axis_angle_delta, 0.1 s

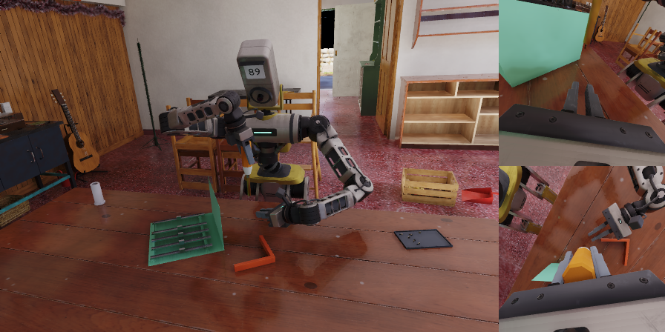R 376 9 1041, -18 19 -97, 72 70 1, 32. L 390 49 840, -42 -86 -31, -90 44 0, 14. Base. Camera 1347 304 1417, -89 -27 -37, -26 96 -6

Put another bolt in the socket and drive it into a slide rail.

right position: 0.1 -2.1 4.4; rotation: 0.00 0.00 -1.00 3.0; gripper: 2.3
left position: -0.4 4.1 -0.1; rotation: 0.50 -0.19 0.84 11.3
